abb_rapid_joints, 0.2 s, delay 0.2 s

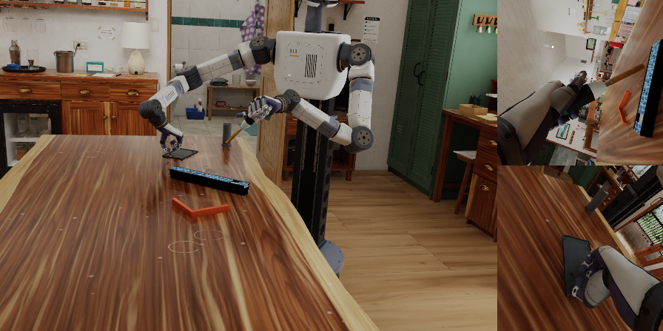R joints 47 54 -61 65 91 -105 -148, 439 -442 16, 0 1 -100, -90 43 0, 2, tips 18 35 106, 18 60 108, 6 43 74, -9 40 66, -21 39 60. L joints 23 13 -48 116 -31 -57 9, 575 6 225, 82 22 -53, -53 64 -55, 0, tips 66 -96 78, 21 -32 80, 6 -26 64, -12 -25 56, -27 -27 50. Torso joints 704. Base. Camera 2164 760 574, -86 -42 -28, -45 89 5
T_ROB_R: MoveAbsJ [47.5,54.3,-61.4,64.5,91.1,-105.0,-148.0], vmax, fine, tool0;
T_ROB_R: g_MoveTo 1.9;
T_ROB_R: Set_thumb [17.7,34.7,106.0];
T_ROB_R: Set_index [18.1,59.8,107.6];
T_ROB_R: Set_middle [6.4,43.3,73.9];
T_ROB_R: Set_ring [-9.5,40.0,66.1];
T_ROB_R: Set_little [-21.1,39.2,59.8];
T_ROB_L: MoveAbsJ [22.5,12.6,-48.4,116.4,-31.3,-57.4,9.1], vmax, fine, tool0;
T_ROB_L: g_MoveTo 0.0;
T_ROB_L: Set_thumb [66.3,-95.6,77.9];
T_ROB_L: Set_index [20.8,-31.7,79.9];
T_ROB_L: Set_middle [5.6,-26.4,64.4];
T_ROB_L: Set_ring [-11.5,-25.1,56.1];
T_ROB_L: Set_little [-27.2,-27.4,50.4];
Set_torso [703.5];
Set_base [0.0,0.0,0.0];

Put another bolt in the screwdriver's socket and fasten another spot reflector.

T_ROB_R: MoveAbsJ [47.5,54.0,-62.1,63.6,89.7,-105.1,-151.1], vmax, fine, tool0;
T_ROB_R: g_MoveTo 1.4;
T_ROB_R: Set_thumb [17.6,34.8,106.0];
T_ROB_R: Set_index [18.1,59.7,107.5];
T_ROB_R: Set_middle [6.3,42.8,73.5];
T_ROB_R: Set_little [-20.8,39.0,59.9];
T_ROB_L: MoveAbsJ [22.6,12.5,-48.4,116.6,-31.0,-57.6,9.0], vmax, fine, tool0;
T_ROB_L: Set_thumb [64.5,-95.2,80.0];
T_ROB_L: Set_index [21.0,-31.2,74.6];
T_ROB_L: Set_middle [5.2,-30.1,60.9];
T_ROB_L: Set_ring [-11.7,-28.1,52.5];
T_ROB_L: Set_little [-26.9,-28.0,48.9];
Set_base [0.0,0.1,0.0];
